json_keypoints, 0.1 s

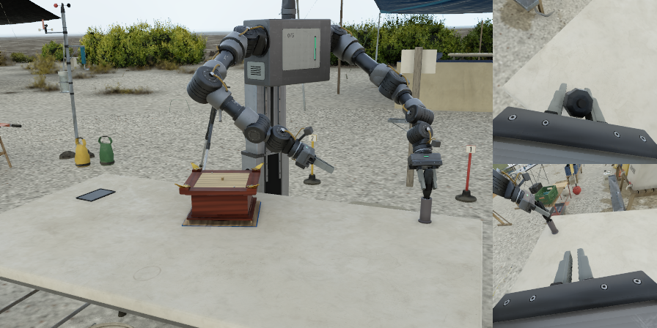R 560 -262 237, 61 61 -50, 71 -71 1, 12. L 721 87 142, 48 -34 -81, -58 -82 0, 31. Base. Camera 1711 -1476 698, -78 58 -26, 60 80 -2
{"right": {"points": [486.2, -335.6, 296.7, 548.7, -250.8, 237.0, 571.2, -273.3, 237.2]}, "left": {"points": [663.2, 127.6, 239.7, 705.8, 66.2, 142.3, 735.4, 108.2, 142.4]}, "base": [0.0, 0.0, 0.000]}

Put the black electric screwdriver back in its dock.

{"right": {"points": [485.9, -335.5, 296.9, 548.4, -250.7, 237.3, 570.9, -273.2, 237.5]}, "left": {"points": [662.7, 126.5, 230.5, 714.3, 77.9, 133.1, 726.1, 94.7, 133.2]}, "base": [0.3, 0.0, 0.000]}
